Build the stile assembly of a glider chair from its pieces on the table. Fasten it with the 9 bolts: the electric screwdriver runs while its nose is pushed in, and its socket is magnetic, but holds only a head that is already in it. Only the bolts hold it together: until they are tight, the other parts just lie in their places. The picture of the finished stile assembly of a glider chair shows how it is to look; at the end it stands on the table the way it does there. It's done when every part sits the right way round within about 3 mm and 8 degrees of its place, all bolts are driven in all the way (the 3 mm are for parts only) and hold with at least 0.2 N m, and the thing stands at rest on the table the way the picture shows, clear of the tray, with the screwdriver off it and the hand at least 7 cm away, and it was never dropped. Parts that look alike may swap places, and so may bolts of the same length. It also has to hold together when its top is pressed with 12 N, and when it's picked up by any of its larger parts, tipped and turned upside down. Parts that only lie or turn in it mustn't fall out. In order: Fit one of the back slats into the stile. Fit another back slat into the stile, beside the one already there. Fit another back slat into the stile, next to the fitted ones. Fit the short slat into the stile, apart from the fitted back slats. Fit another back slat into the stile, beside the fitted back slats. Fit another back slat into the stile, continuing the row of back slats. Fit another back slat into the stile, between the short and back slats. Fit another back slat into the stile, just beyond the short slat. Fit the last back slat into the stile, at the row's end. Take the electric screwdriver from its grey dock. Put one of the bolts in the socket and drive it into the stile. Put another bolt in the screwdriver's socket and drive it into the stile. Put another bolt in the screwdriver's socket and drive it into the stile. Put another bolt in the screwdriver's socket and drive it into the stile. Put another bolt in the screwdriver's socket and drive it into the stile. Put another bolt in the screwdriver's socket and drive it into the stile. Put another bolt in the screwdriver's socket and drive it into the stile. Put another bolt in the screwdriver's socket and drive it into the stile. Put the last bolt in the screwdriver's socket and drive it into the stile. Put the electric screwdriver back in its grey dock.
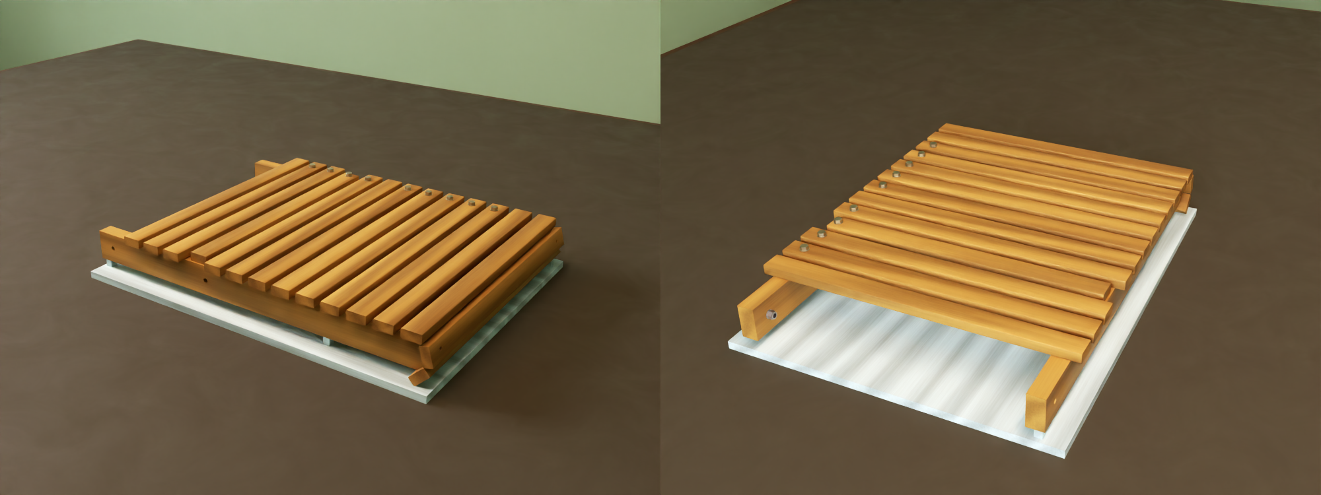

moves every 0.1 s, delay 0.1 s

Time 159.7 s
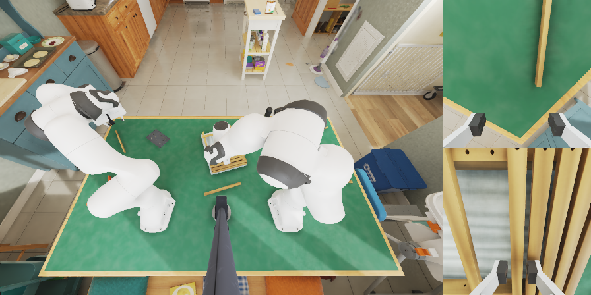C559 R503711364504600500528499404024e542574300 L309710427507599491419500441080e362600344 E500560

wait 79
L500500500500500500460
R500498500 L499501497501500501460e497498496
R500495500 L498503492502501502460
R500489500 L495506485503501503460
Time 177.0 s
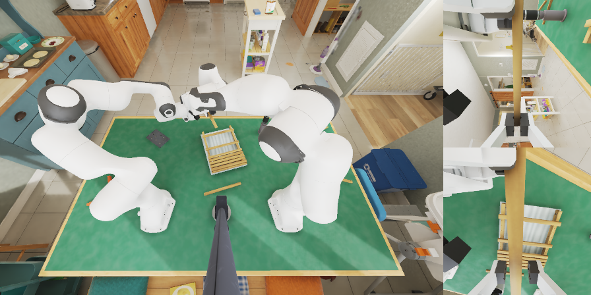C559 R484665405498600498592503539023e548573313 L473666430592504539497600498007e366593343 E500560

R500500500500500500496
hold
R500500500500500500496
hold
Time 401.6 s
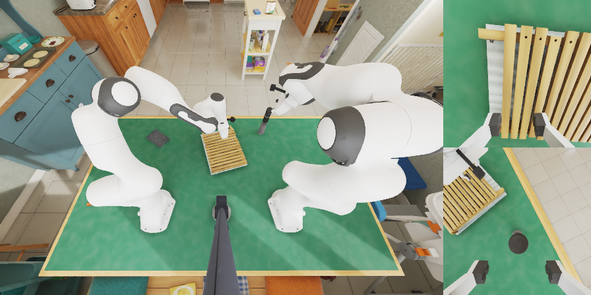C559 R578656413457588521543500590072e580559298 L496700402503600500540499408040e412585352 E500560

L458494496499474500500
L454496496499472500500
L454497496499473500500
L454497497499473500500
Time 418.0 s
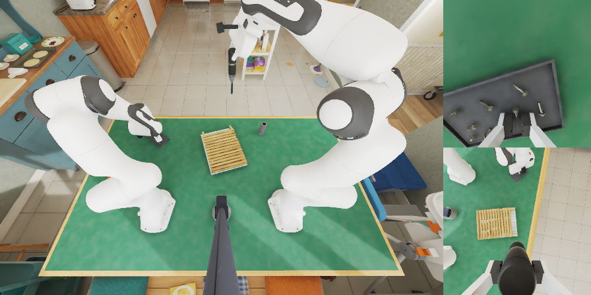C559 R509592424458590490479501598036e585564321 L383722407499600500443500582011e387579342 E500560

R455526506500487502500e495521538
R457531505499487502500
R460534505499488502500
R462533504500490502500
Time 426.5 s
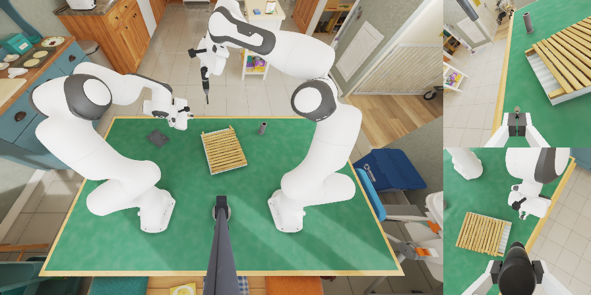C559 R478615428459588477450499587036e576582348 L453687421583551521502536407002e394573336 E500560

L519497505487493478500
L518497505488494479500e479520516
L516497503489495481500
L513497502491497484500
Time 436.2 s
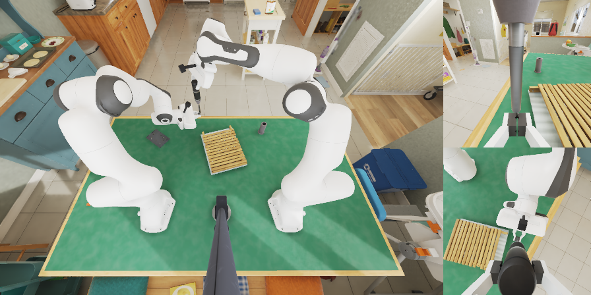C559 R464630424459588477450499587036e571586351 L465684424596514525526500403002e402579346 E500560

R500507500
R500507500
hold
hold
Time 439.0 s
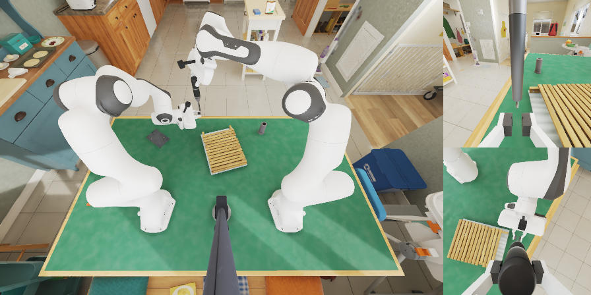C559 R465624424459588477451499587036e570586350 L466684424596514525526500403012e402579346 E500560

hold
hold
hold
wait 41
R500499500e497499497
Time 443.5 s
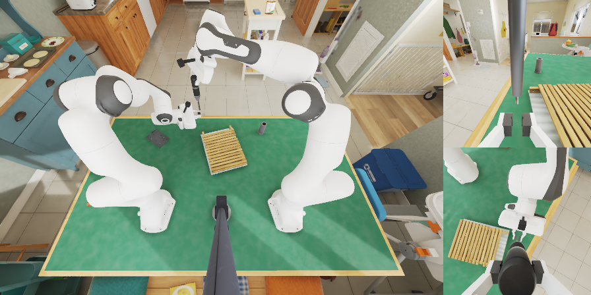C559 R465623424459588477450499587036e570586350 L466684424596514525526500403012e402579346 E500560

Re492496493
Re490494490
Re490494490
Re490495490
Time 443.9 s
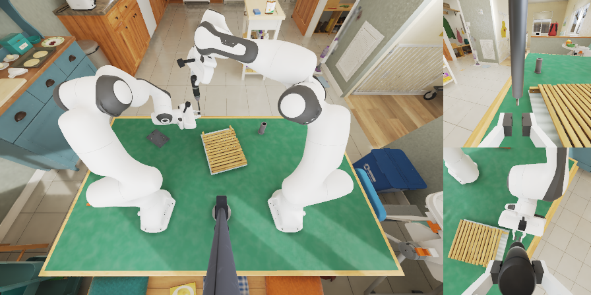C559 R465623424459588477450500587036e567585348 L466684424596514525526500403012e402579346 E500560

R500499500501500499500e489496491
Re489497491
Re490497492
hold
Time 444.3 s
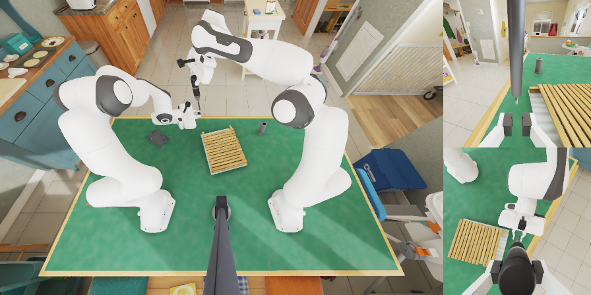C559 R464623424459588477450499587036e563583344 L466684424596514525526500403012e402579346 E500560

hold
hold
hold
hold
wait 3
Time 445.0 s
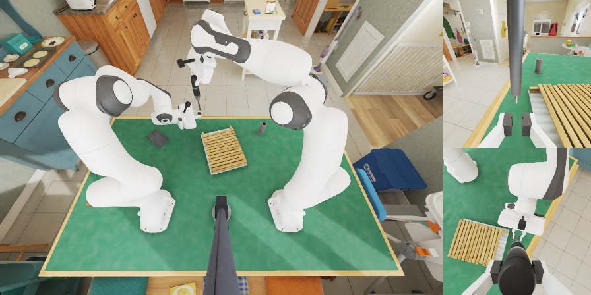C559 R464623424459589478450499587036e562583343 L466684424596514525526500403012e402579346 E500560

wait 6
R501498500 L498500499
R503497499 L495499498
R508499498 L487499497499499501500
R515503495 L479500496497499503500
R524509493 L470502494495499507500
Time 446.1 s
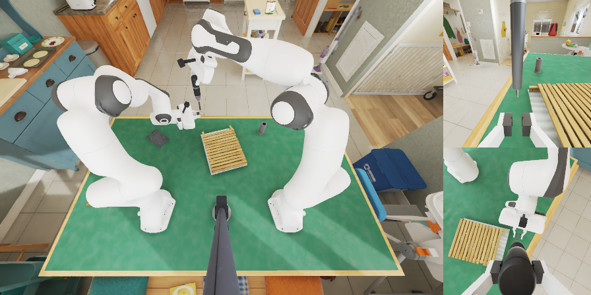C559 R466623423459589478450499587036e563581342 L463684424596514526526499403012e402578344 E500560

R533512490 L463505493491499511500
R539516488499500500500 L457508492488498515500
R542517486 L454512492486497519500
R543517485 L452514492485496521500
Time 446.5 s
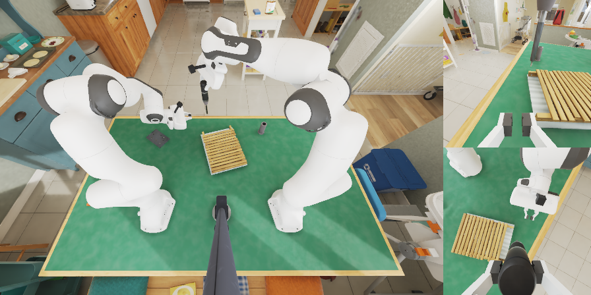C559 R476628420459588478450499587036e570573334 L450686421593528525528493404012e401573338 E500560

R544516486 L451516492484495522500
R544516486 L450518492484494523500
R543517486 L450519492485493523500
R541518487 L450520493486492523500
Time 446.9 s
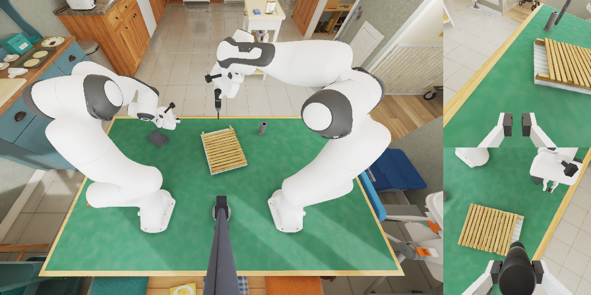C559 R497637413458588477451499587036e577565323 L427693417575562520540481410012e402570333 E500560

R540519488 L451520493487492523500
R535519490 L451521492488491523500
R527519492 L450522491489491524500
R517519494 L450523491489490524500
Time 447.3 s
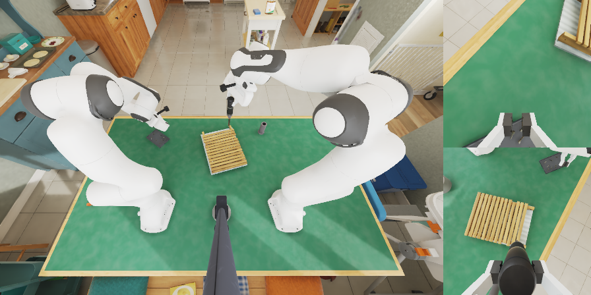C559 R514645408458588478451499587036e581562315 L406701414549586513557479421012e402570333 E500560

R509516497 L451524492490490524500
R503512499500500499500 L454524493492491522500
R501507501 L460521494494492520500
R500503501 L469516495495493516500
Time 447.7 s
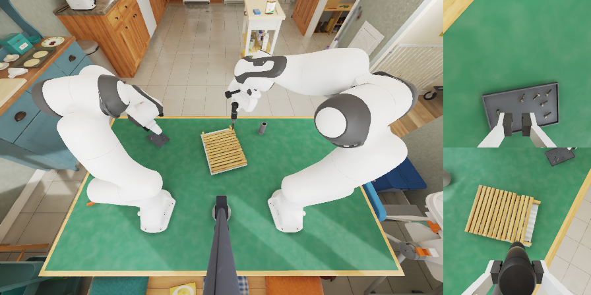C559 R519652406459588477450499587036e582562315 L387710411521598505571488431012e404573339 E500560

L479511496497495512500
L488507498498498507500
L496504499
L499501500500500501500
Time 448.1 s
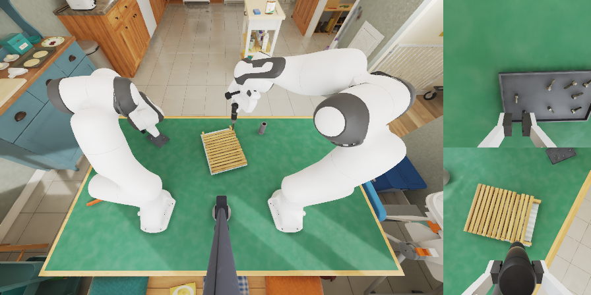C559 R519654407459589477451500587036e581562316 L375716409501600500579499438012e407577344 E500560

hold
hold
hold
hold
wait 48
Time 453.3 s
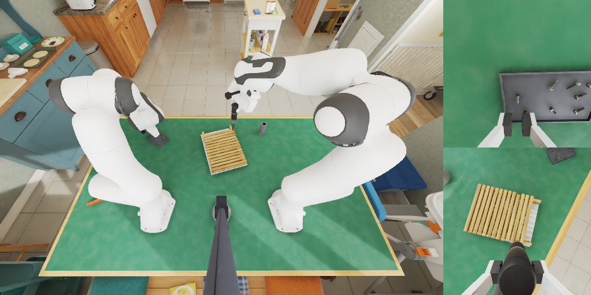C559 R519654407459589477451500587036e581562316 L375716409500600500579500438012e407577344 E500560

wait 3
L500502500e505502503
R501501500 L500506500500499500500
R502502501 L501510500
R502503501 L500512499500499500500e503508509
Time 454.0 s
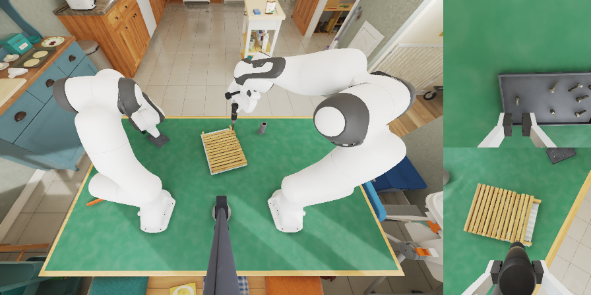C559 R519654407459589477450500587036e581562316 L375718409500600500579500439012e409578345 E500560

R502503501 L500510500
R501504500 L500508500
R501503500 L500504500
R501503500 L501503500
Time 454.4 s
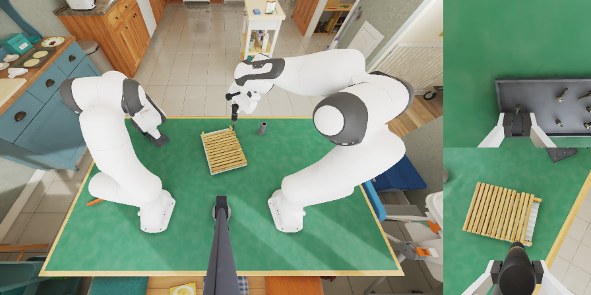C559 R519656407459589477451500587036e581562317 L375722409500600500580500439012e409581348 E500560

R500503501
R500503500 L500501500
R500502500 L500501500
R500503500
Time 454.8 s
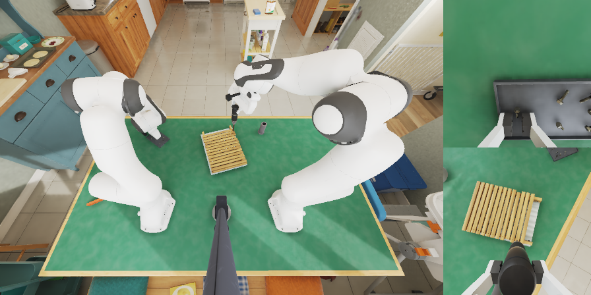C559 R519657407460589477451500587036e581563317 L375722409500600500580500439012e409581349 E500560

R500503500 L500501500
hold
hold
hold
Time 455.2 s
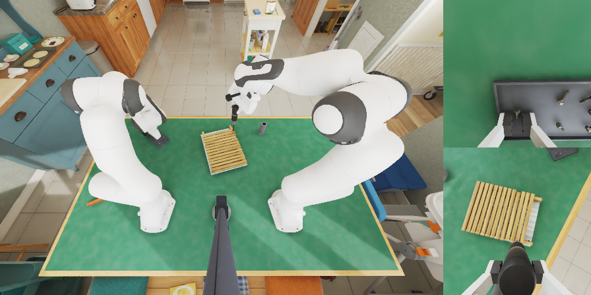C559 R519658407459588477451500587036e581563318 L375722409500600500580500439012e409581349 E500560

L500502500
hold
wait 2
R500499501 L500501500
hold
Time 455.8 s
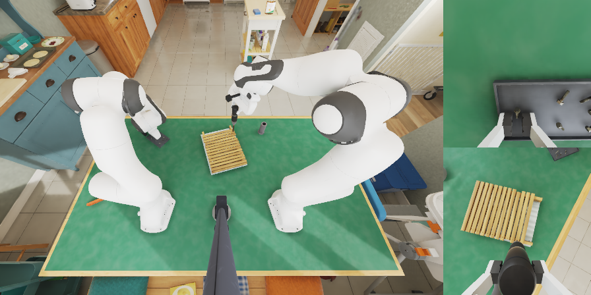C559 R519658407459589477451500587036e581563318 L375722409500600500580500439012e409581349 E500560

R499500500 L500500500
R499500500
R499501501
hold
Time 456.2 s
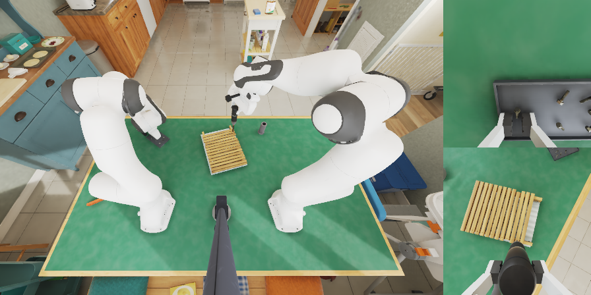C559 R519659407459589477451500587036e581563318 L375722409500600500580500439012e409581349 E500560

hold
hold
L500499500
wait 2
L500500500500500500488
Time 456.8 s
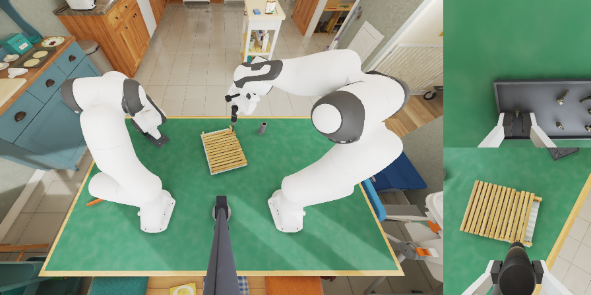C559 R519659407459589477451500587036e581563318 L375722409500600500580500439012e409581349 E500560

hold
hold
hold
hold
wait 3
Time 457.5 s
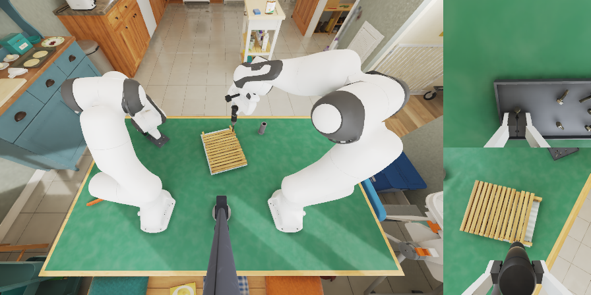C559 R519659407459589477451500587036e581563318 L375722409500600500580500439002e409581349 E500560

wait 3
L500497500
L500494500
L500492500
R500499500 L501492500
hold
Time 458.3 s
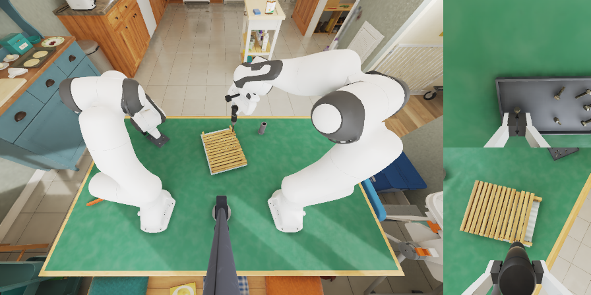C559 R519659407459589477451500587036e581563318 L375720409500600500580500439002e409580348 E500560

hold
hold
hold
hold
hold
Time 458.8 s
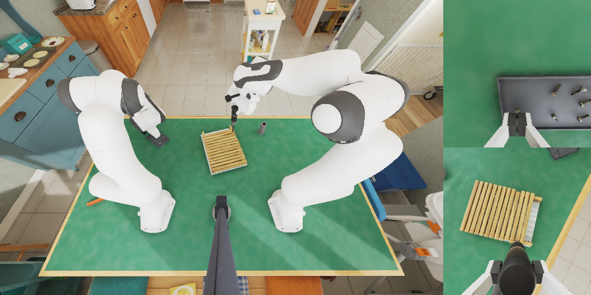C559 R519659407460589477451500587036e581563318 L375719409500600500580500439002e410579347 E500560

hold
R500500500
hold
hold
hold
hold
hold
hold
hold
hold
hold
hold
hold
hold
hold
R500501500
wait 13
R500500500
hold
R501499500
hold
R502500501
R502500501
hold
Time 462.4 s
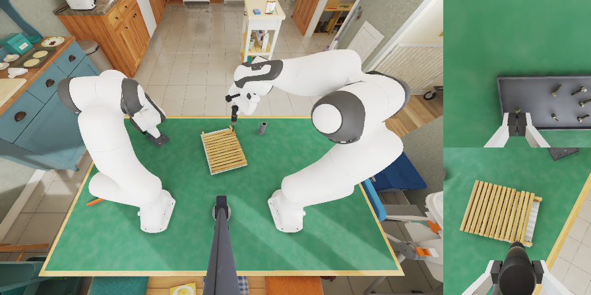C559 R519659407459588477450499587036e581563318 L375719409500600500580500439002e410579347 E500560

R500500499
R499500499
R498500499
hold
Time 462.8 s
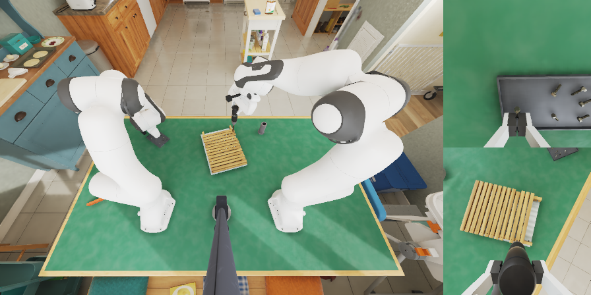C559 R520659407459588477451499587036e581563318 L375719409500600500580500439002e410579347 E500560

R500500499
R501500499
R502501500
hold
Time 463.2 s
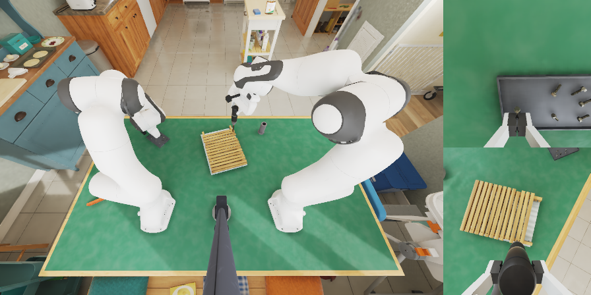C559 R519659407459589478451499587036e581563318 L375719409500600500580500439002e410579347 E500560

R501501500
R499501499
hold
R499500499
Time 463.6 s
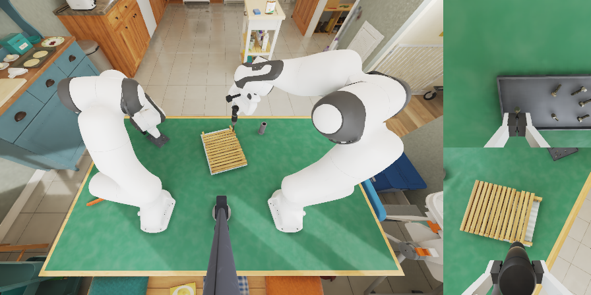C559 R520659407459588478451499587036e581563318 L375719409500600500580500439002e410579347 E500560

hold
R500500499
R501501499
hold
hold
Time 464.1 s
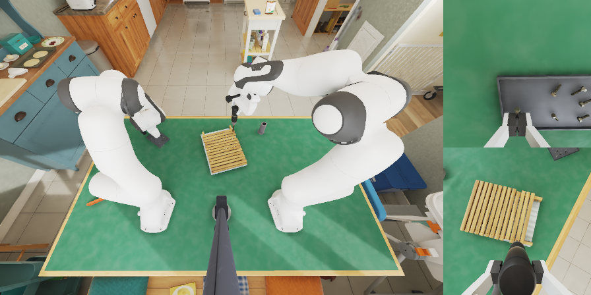C559 R520659407459589478451499587036e581563318 L375719409500600500580500439002e410579347 E500560

hold
R500500499
R499500499
hold
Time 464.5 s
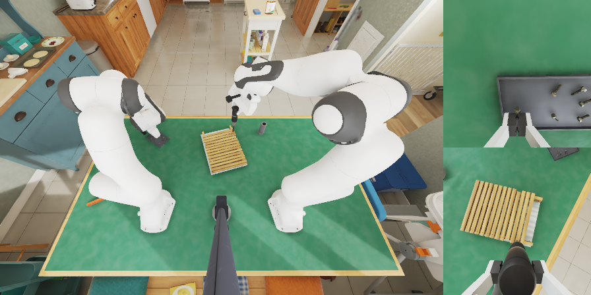C559 R520659407459588478451499587036e581563318 L375719409500600500580500439002e410579347 E500560

R499500501
hold
R501500501
R501500501
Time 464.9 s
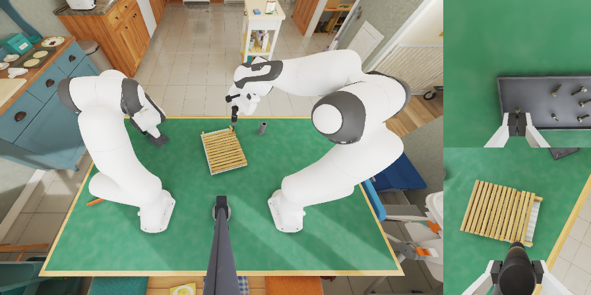C559 R519659407459589477450500587036e581563318 L375719409500600500580500439002e410579347 E500560

hold
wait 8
R500501500
R500503500
R500504500
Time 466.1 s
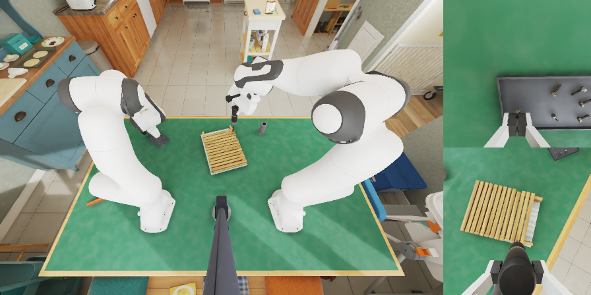C559 R520659407459588477451500587036e581563318 L375719409500600500580500439002e410579347 E500560

R500504500
R500505500
hold
R500504500
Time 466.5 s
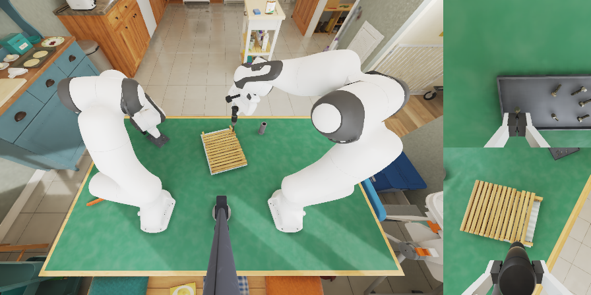C559 R519660407459588477451500587036e581563319 L375719409500600500580500439002e410579347 E500560

R500505500
hold
hold
R501505499
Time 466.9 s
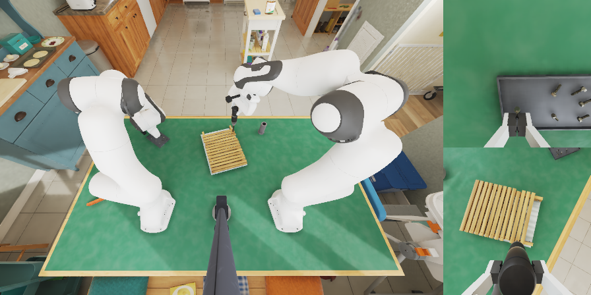C559 R519660407459588477451500587036e581563319 L375719409500600500580500439002e410579347 E500560

hold
R500505500
R500505500
hold
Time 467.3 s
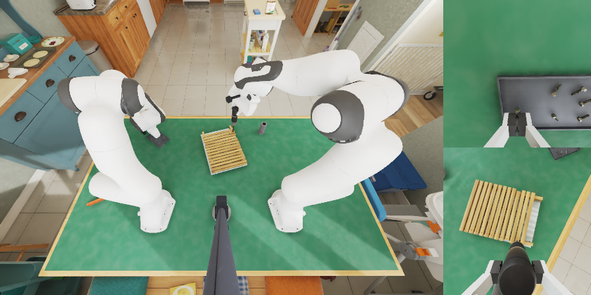C559 R520661407459588477451500587036e581563319 L375719409500600500580500439002e410579347 E500560

hold
L501499500500500499500
R500505499 L506496501501501497500
L514492503502503494500
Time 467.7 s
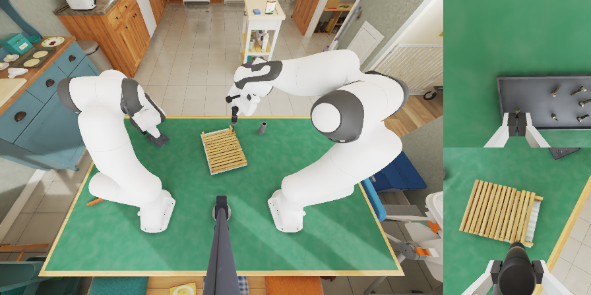C559 R520661407459588477451500587036e581563319 L375719409500600500580500439002e410579347 E500560

R500506500 L524488505503505490500
L533485506505507486500
L541482507506508482500
L546479507507508480500
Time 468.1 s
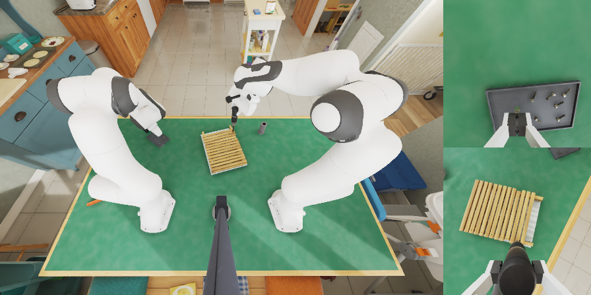C559 R520661407459588477451500587036e581563319 L383715410511599503576494435002e407575342 E500560

L547478508508509480500
L546479508509509480500
L547479508509509480500
L548480508510508479500
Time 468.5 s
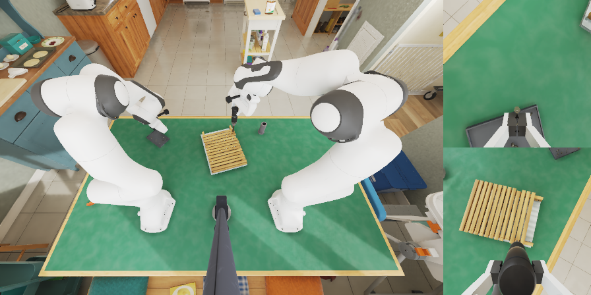C559 R520661407459588477451500587036e581563319 L404705414541590512561482423002e404571336 E500560

R500505499 L548480508511508479500
R500506499 L547482508512507480500
L548482509512507480500
L549483508513507480500
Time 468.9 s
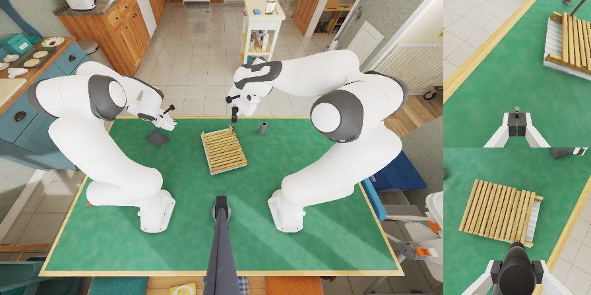C559 R520661407459588477451500587036e581563319 L424697417566572519546480414002e404570334 E500560

L548484508514506479500
L548485509514505479500
L548486509514504480500
L546487508514504481500
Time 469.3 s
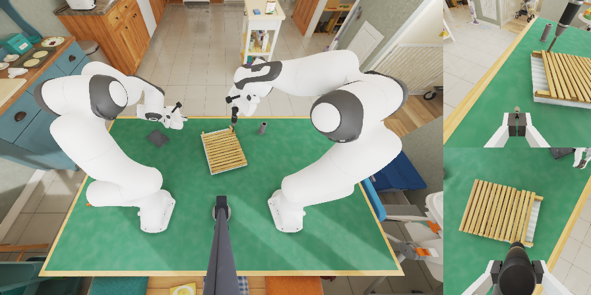C559 R520661407459588477451500587036e581563319 L442691420584550523534485407002e404572337 E500560

L541489507513503483500
L533491506510502485500
R500506500 L523493503507501489500
L513496502505500493500
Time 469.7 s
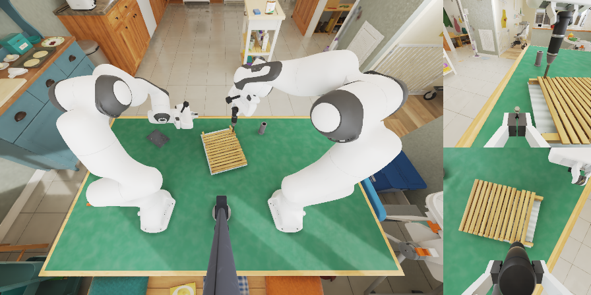C559 R520661407459588477451500587036e581563319 L462685424595520525526497404002e403577344 E500560

L506499501
hold
R500505499
hold
